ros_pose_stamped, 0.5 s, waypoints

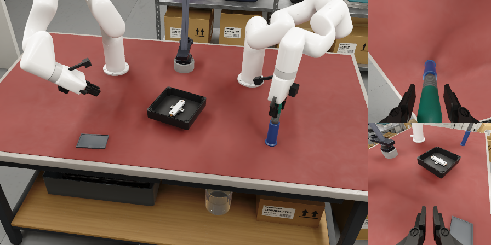R 474 -289 933, -33 70 -64, 90 43 0, 12. L 488 419 935, -1 -3 -100, -90 44 -1, 52. Camera 1718 254 1869, -76 -11 -64, -15 99 0
right_pose: {position: {x: 0.4741, y: -0.2892, z: 0.9327}, orientation: {x: -0.484, y: -0.765, z: -0.228, w: 0.359}}
right_gripper: {position: 0.0120}
left_pose: {position: {x: 0.4883, y: 0.4188, z: 0.9354}, orientation: {x: 0.530, y: -0.848, z: 0.011, w: 0.011}}
left_gripper: {position: 0.0520}

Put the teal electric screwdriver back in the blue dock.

right_pose: {position: {x: 0.4741, y: -0.2890, z: 0.9328}, orientation: {x: -0.484, y: -0.765, z: -0.228, w: 0.359}}
left_pose: {position: {x: 0.4884, y: 0.4195, z: 0.9717}, orientation: {x: 0.530, y: -0.848, z: 0.011, w: 0.011}}
